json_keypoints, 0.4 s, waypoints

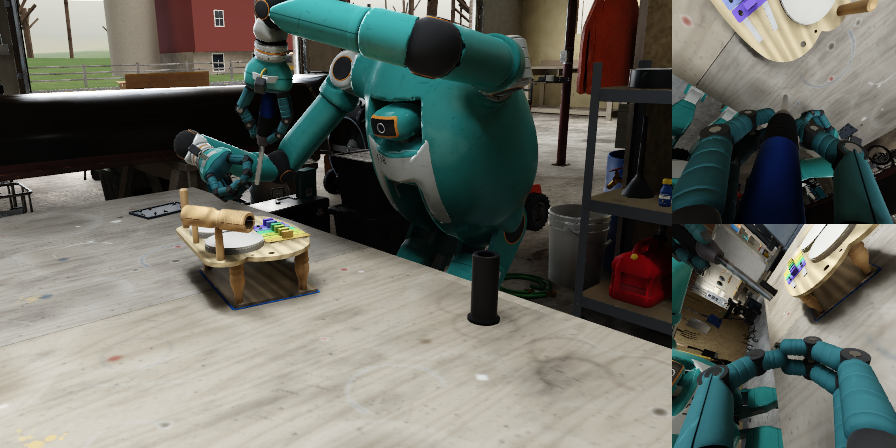R 472 -129 122, -8 95 -30, 66 -17 -73, 0, tips 0 -5 128, 12 4 130, -12 4 130. L 490 -7 248, -3 -31 -95, 69 -69 20, 17, tips 0 18 145, 12 -18 146, -12 -15 147. Base. Camera 1105 1008 383, -59 -76 -26, -79 62 -3
{"right": {"points": [481.6, -242.9, 157.9, 465.5, -126.9, 129.7, 478.7, -130.4, 115.0], "thumb": [0.0, -5.4, 128.4], "index": [11.5, 4.4, 129.6], "middle": [-11.5, 4.1, 129.7]}, "left": {"points": [493.1, 30.1, 362.1, 502.5, -19.7, 251.8, 476.9, 5.9, 244.2], "thumb": [0.0, 17.6, 144.7], "index": [11.5, -17.7, 145.7], "middle": [-11.5, -15.2, 146.8]}, "base": [0.0, 0.0, 0.000]}

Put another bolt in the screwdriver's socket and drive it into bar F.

{"right": {"points": [481.4, -242.9, 157.8, 465.5, -126.9, 129.7, 478.6, -130.3, 115.0], "thumb": [0.0, -4.1, 127.6], "index": [11.5, 3.5, 128.8], "middle": [-11.5, 2.7, 128.9]}, "left": {"points": [474.6, -11.9, 357.3, 480.8, -72.0, 253.1, 465.7, -57.5, 246.2], "thumb": [0.0, -8.4, 131.2], "index": [11.5, 8.4, 133.7], "middle": [-11.5, 1.5, 139.7]}, "base": [0.0, 0.2, 0.000]}
